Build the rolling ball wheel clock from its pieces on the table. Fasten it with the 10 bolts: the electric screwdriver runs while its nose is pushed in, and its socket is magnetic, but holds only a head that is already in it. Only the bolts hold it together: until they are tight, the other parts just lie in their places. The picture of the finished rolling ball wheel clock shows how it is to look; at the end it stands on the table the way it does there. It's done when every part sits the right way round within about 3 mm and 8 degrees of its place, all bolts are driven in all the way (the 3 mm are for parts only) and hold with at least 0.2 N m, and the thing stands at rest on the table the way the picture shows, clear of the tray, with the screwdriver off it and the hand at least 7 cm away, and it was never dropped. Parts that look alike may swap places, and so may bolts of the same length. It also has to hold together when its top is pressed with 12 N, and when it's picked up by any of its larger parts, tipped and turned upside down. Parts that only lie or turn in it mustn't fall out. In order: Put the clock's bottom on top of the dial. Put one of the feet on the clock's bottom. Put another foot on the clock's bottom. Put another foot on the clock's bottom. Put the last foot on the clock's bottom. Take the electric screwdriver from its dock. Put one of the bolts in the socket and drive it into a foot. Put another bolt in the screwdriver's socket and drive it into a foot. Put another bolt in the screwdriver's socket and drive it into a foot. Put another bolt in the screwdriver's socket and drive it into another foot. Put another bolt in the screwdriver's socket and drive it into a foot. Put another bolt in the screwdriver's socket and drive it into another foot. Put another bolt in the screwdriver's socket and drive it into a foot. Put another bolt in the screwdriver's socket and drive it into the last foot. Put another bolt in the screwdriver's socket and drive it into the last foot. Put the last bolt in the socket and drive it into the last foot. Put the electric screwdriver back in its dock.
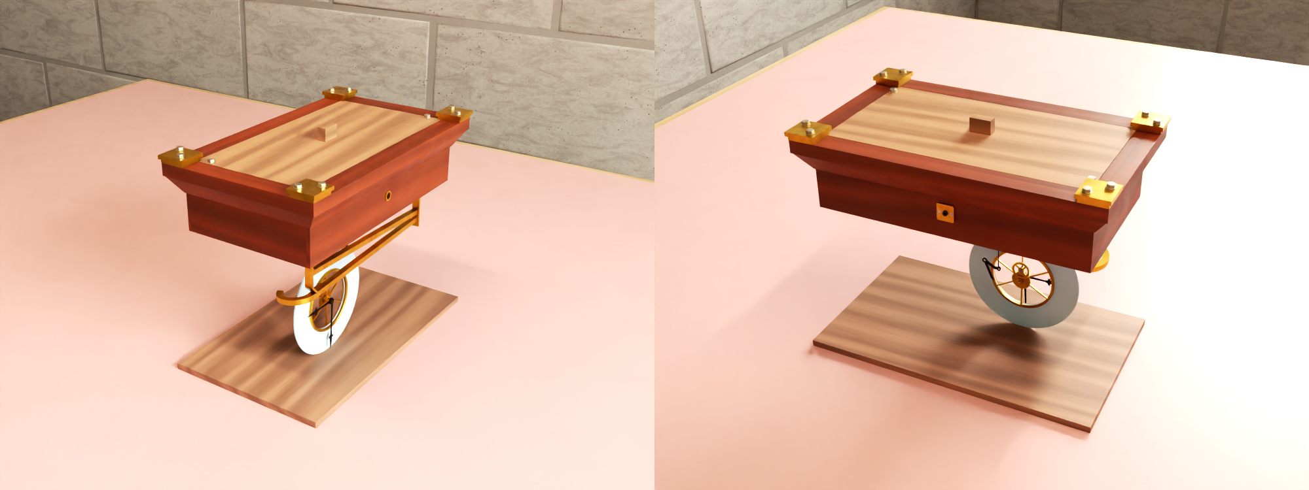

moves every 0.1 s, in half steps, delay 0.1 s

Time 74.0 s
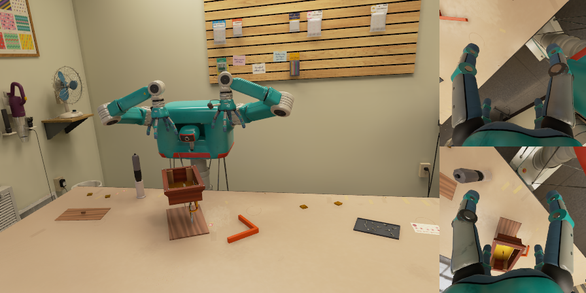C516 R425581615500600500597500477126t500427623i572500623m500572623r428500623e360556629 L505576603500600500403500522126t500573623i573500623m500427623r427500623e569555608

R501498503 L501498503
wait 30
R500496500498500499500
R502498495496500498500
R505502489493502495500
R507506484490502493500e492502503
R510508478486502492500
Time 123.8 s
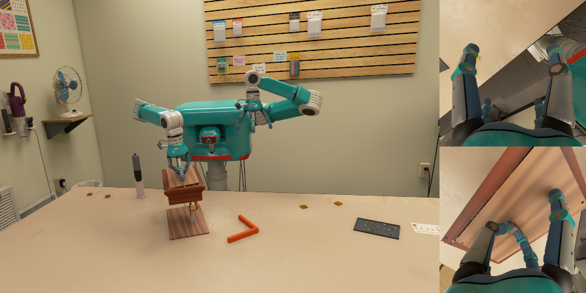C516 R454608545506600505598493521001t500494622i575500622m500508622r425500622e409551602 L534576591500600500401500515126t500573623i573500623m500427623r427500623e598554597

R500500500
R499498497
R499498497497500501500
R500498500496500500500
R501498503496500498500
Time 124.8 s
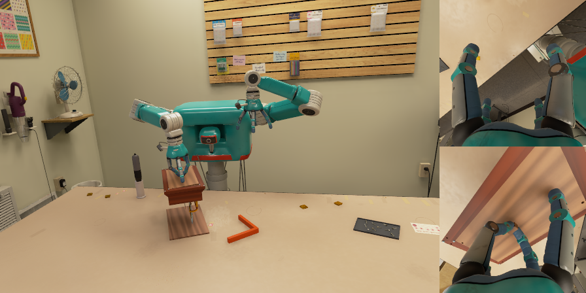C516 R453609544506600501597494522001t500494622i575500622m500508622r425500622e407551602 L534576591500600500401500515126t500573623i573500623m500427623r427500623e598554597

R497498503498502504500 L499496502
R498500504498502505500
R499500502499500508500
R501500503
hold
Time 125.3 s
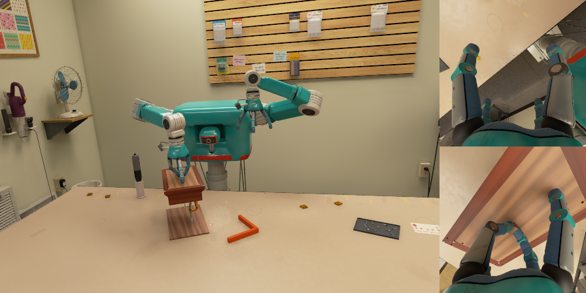C516 R453610544502600500598498521001t500494622i575500622m500508622r425500622e409551602 L534576591500600500401500515126t500573623i573500623m500427623r427500623e598554597

R498498504499500502500
hold
hold
hold
hold
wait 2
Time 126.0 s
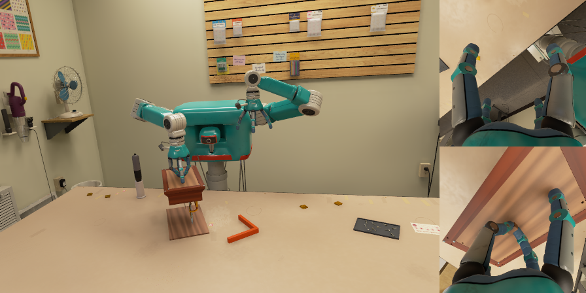C516 R453610544501600500598499521001t500494622i575500622m500508622r425500622e409550602 L533576591500600500401500515126t500573623i573500623m500427623r427500623e598554597

hold
hold
hold
hold
hold
hold
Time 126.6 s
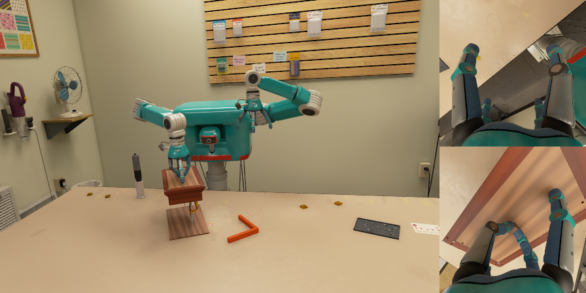C516 R453610544501600500598499521001t500494622i575500622m500508622r425500622e409550602 L533576591500600500401500515126t500573623i573500623m500427623r427500623e598554597

hold
hold
hold
hold
hold
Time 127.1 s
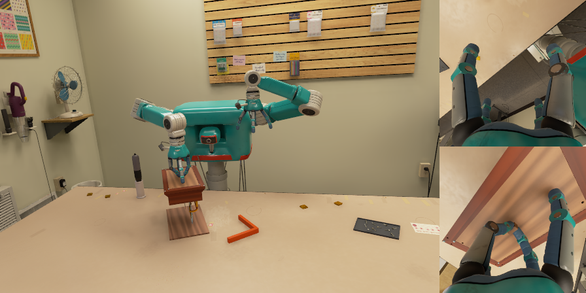C516 R453610544501600500598499521001t500494622i575500622m500508622r425500622e409550602 L533576591500600500401500515126t500573623i573500623m500427623r427500623e598554597

hold
hold
hold
hold
hold
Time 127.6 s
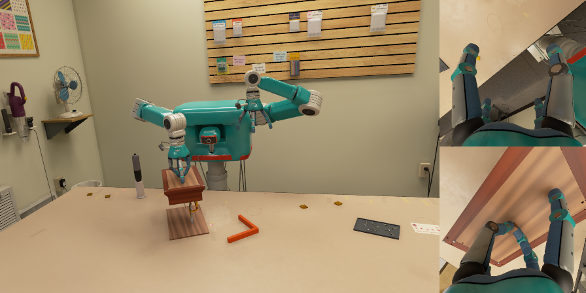C516 R453610544501600500598499521001t500494622i575500622m500508622r425500622e409550602 L533576591500600500401500515126t500573623i573500623m500427623r427500623e598554597

hold
hold
hold
hold
hold
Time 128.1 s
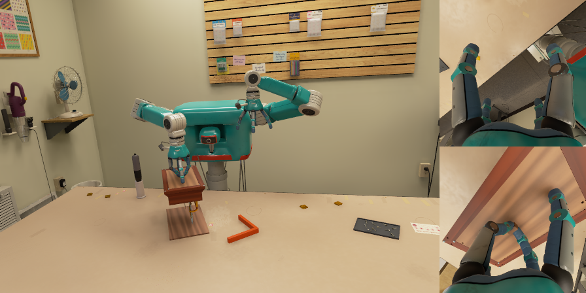C516 R453610544501600500598499521001t500494622i575500622m500508622r425500622e409550602 L533576591500600500401500515126t500573623i573500623m500427623r427500623e598554597

hold
Rt500519486m500470476
Rt500509494m500485491
R498496504t500499500m500500501
R498494504t500498500m500502500
